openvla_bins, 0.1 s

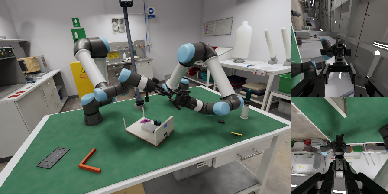R 131 -23 833, 90 35 26, -12 -37 92, 16. L 172 -7 845, -90 -35 -26, 42 -86 -29, 47. Camera 1360, -8 -92 -38

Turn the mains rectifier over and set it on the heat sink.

128 128 128 128 128 128 1 128 128 128 129 128 129 110
